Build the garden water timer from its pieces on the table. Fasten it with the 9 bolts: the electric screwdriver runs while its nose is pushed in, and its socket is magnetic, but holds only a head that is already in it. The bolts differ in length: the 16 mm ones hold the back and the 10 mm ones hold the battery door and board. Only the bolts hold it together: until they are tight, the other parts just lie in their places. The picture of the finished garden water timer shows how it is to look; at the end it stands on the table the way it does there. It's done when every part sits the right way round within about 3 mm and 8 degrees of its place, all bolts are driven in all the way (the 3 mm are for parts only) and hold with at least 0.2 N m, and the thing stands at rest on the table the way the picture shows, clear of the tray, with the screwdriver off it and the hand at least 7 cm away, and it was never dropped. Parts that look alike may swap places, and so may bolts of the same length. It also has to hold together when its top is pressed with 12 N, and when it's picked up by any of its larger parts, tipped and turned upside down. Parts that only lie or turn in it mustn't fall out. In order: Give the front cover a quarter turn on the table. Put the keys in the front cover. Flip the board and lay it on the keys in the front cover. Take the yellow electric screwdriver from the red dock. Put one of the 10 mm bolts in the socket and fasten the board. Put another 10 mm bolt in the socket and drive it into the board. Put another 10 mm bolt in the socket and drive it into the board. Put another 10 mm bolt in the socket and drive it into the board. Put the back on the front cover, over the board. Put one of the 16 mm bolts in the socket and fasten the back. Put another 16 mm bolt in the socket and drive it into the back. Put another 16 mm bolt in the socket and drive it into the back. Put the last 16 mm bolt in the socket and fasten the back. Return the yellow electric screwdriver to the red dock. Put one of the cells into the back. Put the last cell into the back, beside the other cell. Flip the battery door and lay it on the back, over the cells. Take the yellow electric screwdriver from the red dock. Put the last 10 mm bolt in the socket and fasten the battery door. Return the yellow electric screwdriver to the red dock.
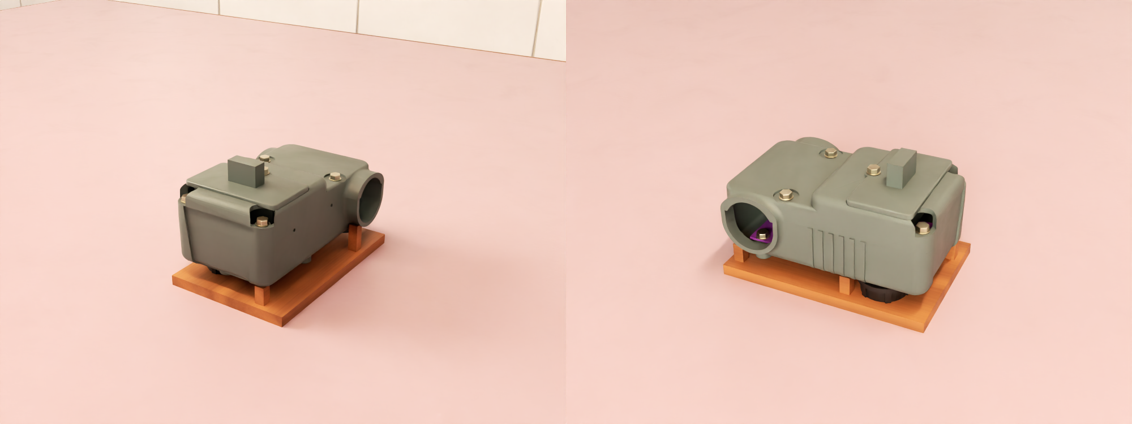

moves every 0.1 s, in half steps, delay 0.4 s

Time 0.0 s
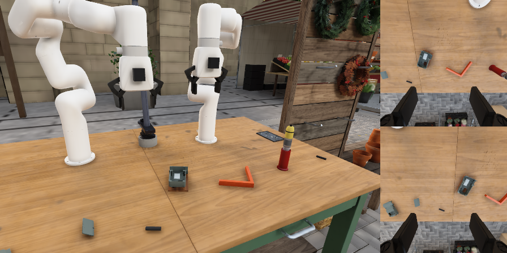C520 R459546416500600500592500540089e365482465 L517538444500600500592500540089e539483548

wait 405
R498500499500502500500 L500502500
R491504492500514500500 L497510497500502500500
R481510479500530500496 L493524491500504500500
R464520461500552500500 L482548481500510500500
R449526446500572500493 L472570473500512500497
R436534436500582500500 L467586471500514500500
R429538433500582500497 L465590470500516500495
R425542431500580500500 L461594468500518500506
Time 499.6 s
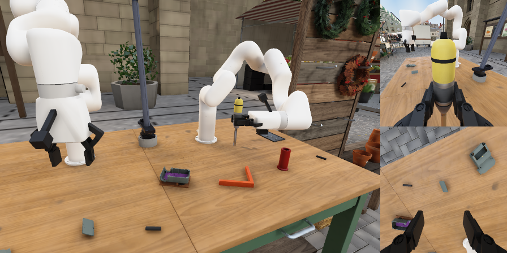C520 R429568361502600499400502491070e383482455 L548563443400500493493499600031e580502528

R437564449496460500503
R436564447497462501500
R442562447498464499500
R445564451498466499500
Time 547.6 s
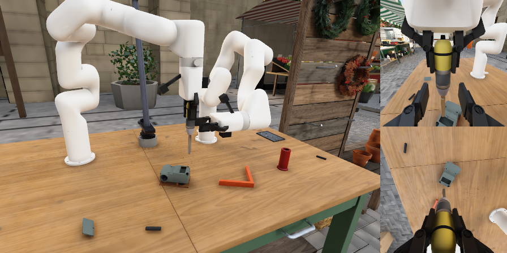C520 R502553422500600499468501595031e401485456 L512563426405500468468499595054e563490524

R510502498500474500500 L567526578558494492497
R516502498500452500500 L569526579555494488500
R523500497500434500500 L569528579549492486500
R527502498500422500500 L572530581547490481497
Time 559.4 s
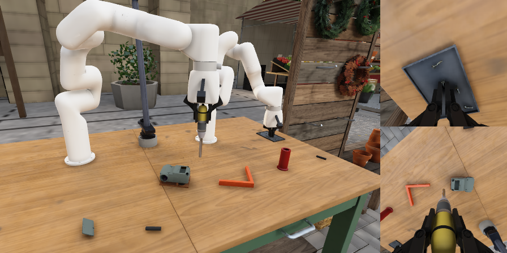C520 R513556421500600500401500514031e410490450 L630618548507600502400507496004e552487548

hold
hold
hold
hold
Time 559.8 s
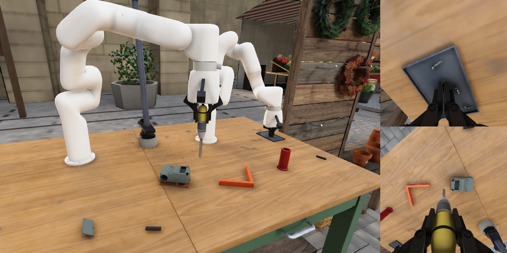C520 R513556421500600500401500514031e410490450 L630618548507600502400507496002e552487548

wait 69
R499498502 L500494500
L500478500
R500500504 L493460491500512500500
L480448474502532505500
L459454452504552510500
L445466435505572515500
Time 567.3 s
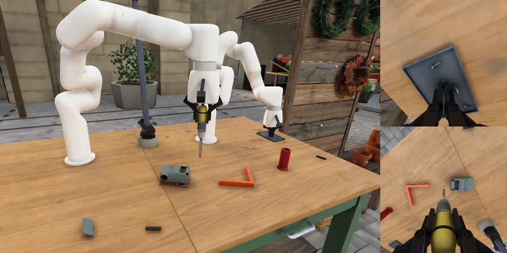C520 R513556421500600500401500514031e410490450 L630617548507600502400507496002e552486548

L432480424502582520500
L434484420500578526500
L432482415496574529500e464502457
L430482414495566533500
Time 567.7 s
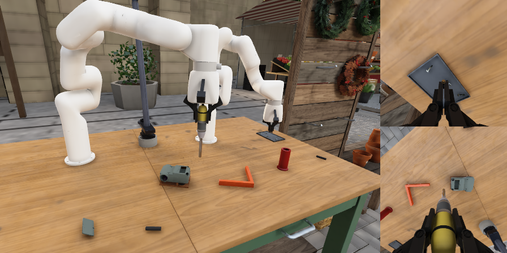C520 R513556422500600500401500514031e410490450 L624608541503600503403502525002e543482536

L429482411493560536500
R500498500 L429484411493554538500
L433486413490546539500
L432486415489540541500
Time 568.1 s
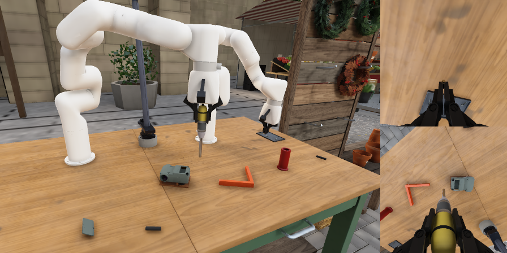C520 R513556422500600500401500514031e410490450 L610604524487599504432488573002e533482521

L431484412488534543500
L434484409488528543500e591510558
L433486411489524541500
L429490416489520541500e617536558
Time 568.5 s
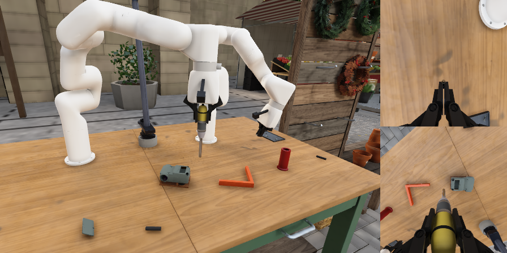C520 R513556422500600500401500514031e410490450 L595601505463593508469480593002e532482521

L428492419492516540500
R500498500 L429492416491514542500
L432490410493510538500
L432494415493506536500
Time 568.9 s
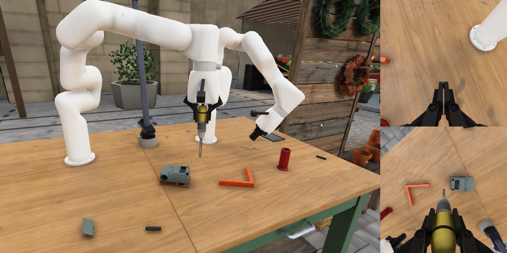C520 R513556422500600500401500514031e410490450 L580598486440579510495483598002e549484531

L430496414494506534500
L428498413495504533500
L426498412496502531500
L429498411496500529500
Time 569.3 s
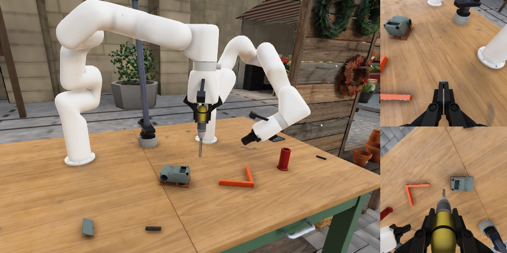C520 R513556422500600500401500514031e410490451 L565596468420559513508489599002e572495536

L431502412498500525500
L431506412499500523500
L433508413498500521500
L432510415499498517500
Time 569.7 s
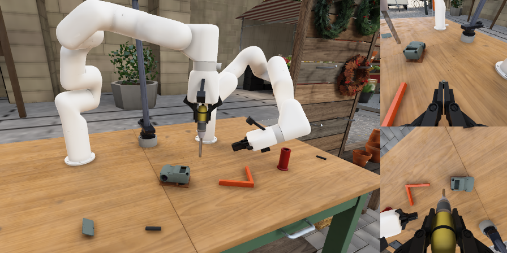C520 R513556422500600500401500514031e410490451 L550595449409539514513495599002e586509527

L432508425499498513500
L438510447499498508500
L448510469499498506500
L451508483
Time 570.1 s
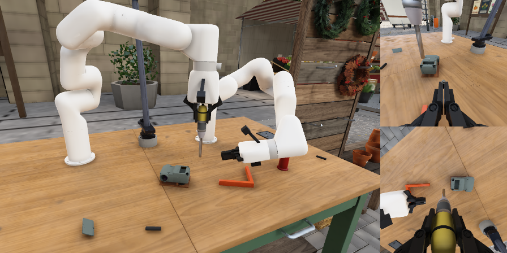C520 R513556422500600500401500514031e410490450 L536597430404523514515499599002e593523513

L457506495
L464504504
L478504506
L490502504
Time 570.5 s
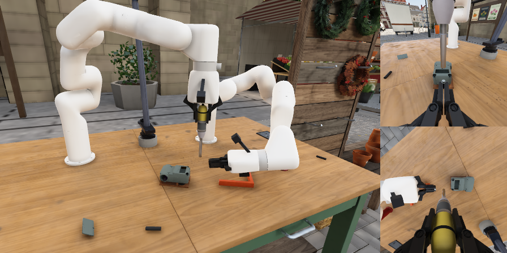C520 R513556422500600500401500514031e410490450 L522599420402517514514500599002e592533501

hold
hold
L500500500
hold
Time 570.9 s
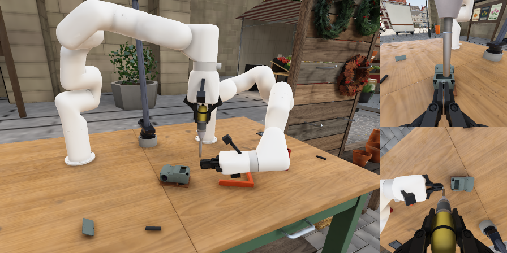C520 R513556422500600500401500514031e410490450 L516600421402517514514500599002e592532501

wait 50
R501500498
R502504496
R502510494
R502512494
R502510496
R501506498
R501502498500504500500
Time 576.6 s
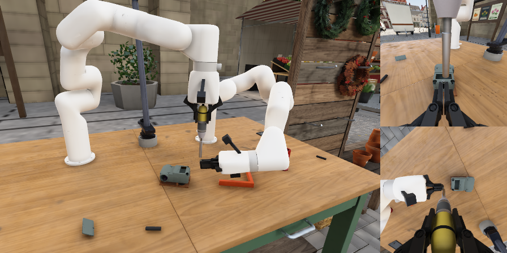C520 R513556421500600500401500514031e410490450 L516600421402517514514500599002e592532501

R501502498500516500500 L500498500
R501500498500528500500
R500500504500532500500
R499502506500532500500
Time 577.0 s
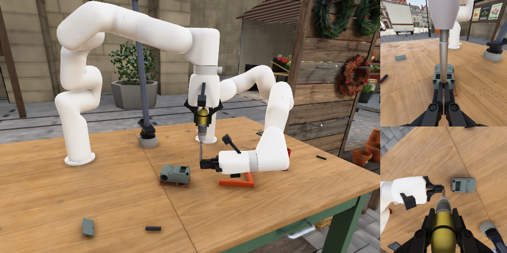C520 R513558421500600500401500514031e411491450 L516600421402517514514500599002e592532501

R497502503501532498500
R494500498501532498500
R500500496503532499500
R504498500500534500500
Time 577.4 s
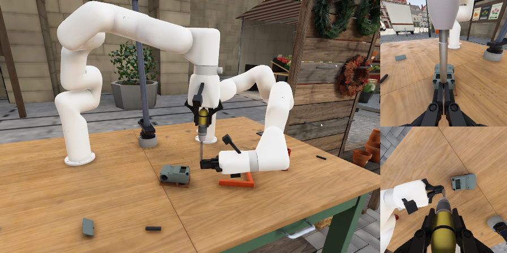C520 R513559420500600500405499531031e411491450 L516600421403518514514500599002e592532501

R503498503500534500500
R496498505500532500500
R496498498501532498500
R499500493502522501500
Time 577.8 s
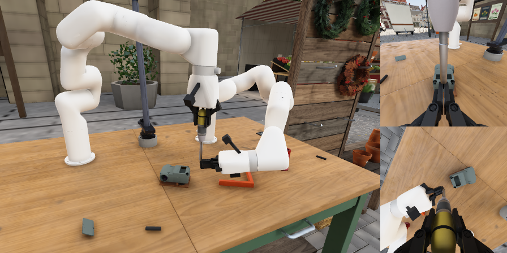C520 R513559420500600501415500553031e410490451 L516599421402517514514500599002e592532501

R503500497500498500500
R502502501500474500500
R501500503498462499500
R499500502500460500500
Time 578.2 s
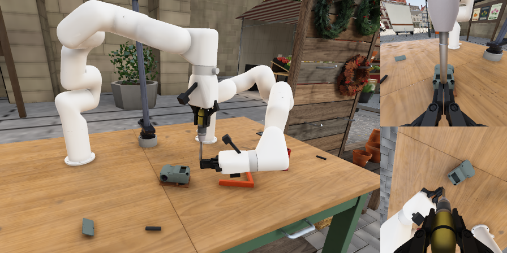C520 R513559421501600500430500572031e410490452 L516600421402517514514500599002e592532501

R500498500500460500500
R500500500500460500500
R501500503500462500500
R501500503500462500500
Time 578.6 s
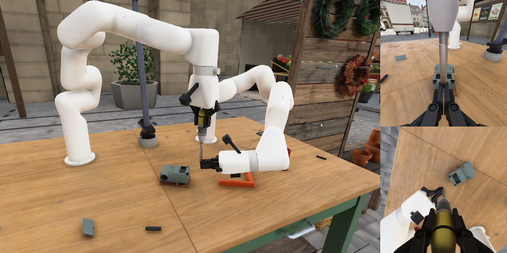C520 R513559421500600500422500563031e411490451 L516600421402517514514500599002e592532501

R500500500502462501500
R500500500502460501500
R500500500502460501500
R500500500500462500500
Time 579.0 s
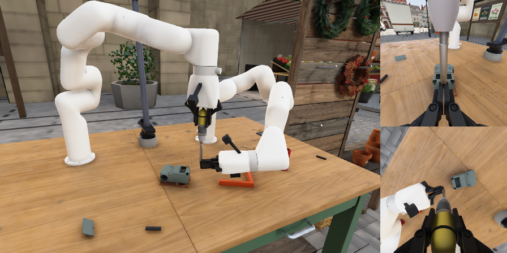C520 R513559421500600500407500537031e410490451 L516600421402517514514500599002e592532501

R500500500500462500500
R500500500500462500500
R502500501502460501500
R500500500502470501500
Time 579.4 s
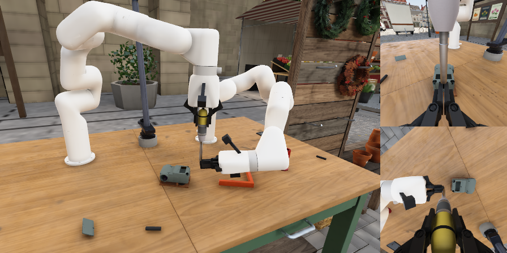C520 R513559421500600500400500509031e411491450 L516600421403517514514500599002e592532501

R499502502500492500500
R499502502500510500500
R500502500502516501500
R500500500502514501500
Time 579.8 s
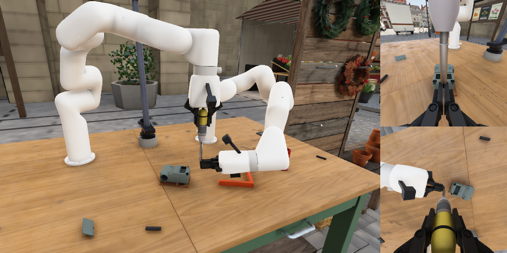C520 R513559421500600500402500480031e411491449 L516600421403517514514500599002e592532501

hold
hold
hold
hold
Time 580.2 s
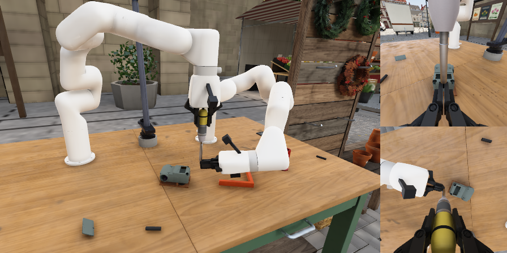C520 R513559421500600500402500481031e410491449 L516600421403518514514500599002e592532501

hold
R500502500
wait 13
L500500500500500500518
hold
hold
L500498500
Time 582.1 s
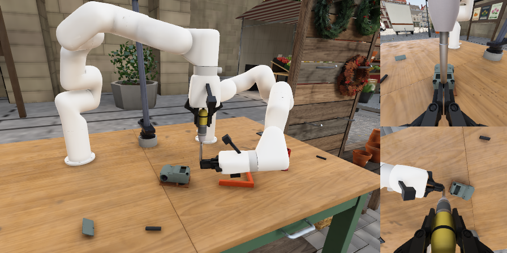C520 R513559421500600500401500484031e411491449 L516600421403518514514500599002e592532501

hold
hold
hold
hold
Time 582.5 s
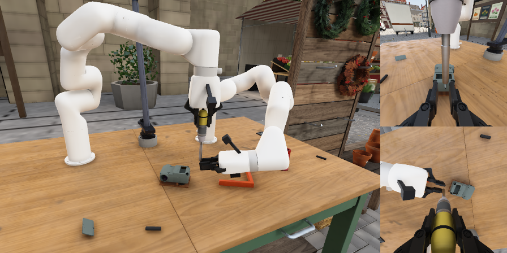C520 R513560421499600501401499484031e411491449 L516600421403518514514500599024e592532501

L502506501500500500517
L508516501
R494496499500502500500 L506526501501500498536
R478494500500506500500 L491532501498500495500
R462492497500510500500 L468530504498500490530
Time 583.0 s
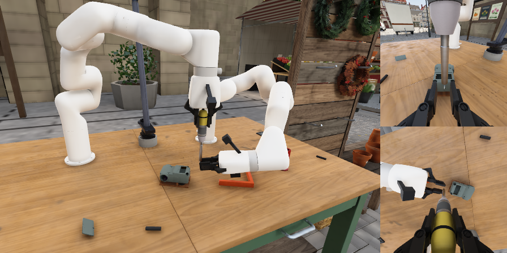C520 R513560421500600501401500484031e411491449 L516600421403518514514500599024e592532501

R450494494500514500500 L453526508497500486500
R443498495500516500500 L449520509498500484520
R443502495500516500500 L444518509498500484500
R444504498500516500500 L448518510497498486504
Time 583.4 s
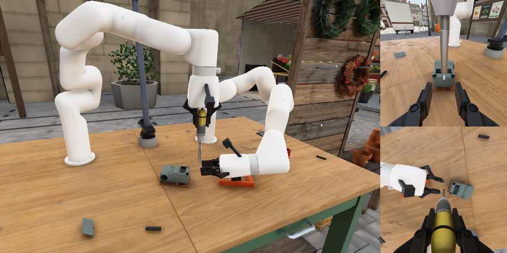C520 R511559421500600501401500486031e409490450 L516604421403519514514500599048e592534500

R443510495502516501500 L456514507498498490500
R447514497503514499500 L465512505
R447518497500516500500 L468508504499500497500
R453518498500514500500 L467508506
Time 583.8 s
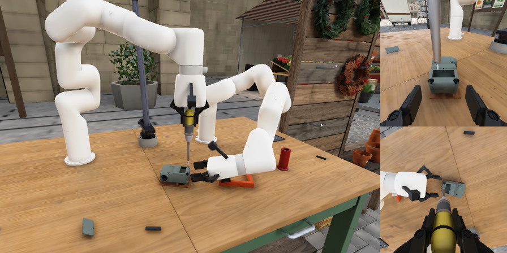C520 R500559420500600500400500497031e400485455 L506609422405529514514500599076e589530497

R465516500500510500500 L472506505
R477512499500506500500 L480504507
R489504500
L498500499
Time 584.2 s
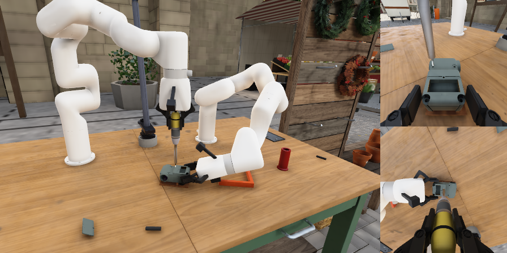C520 R488562419501600501400501509031e391482460 L497612424407533513514500599078e587529495

R500498500
L500500500500500500460
L500500500500500500460
L500500500500500500460
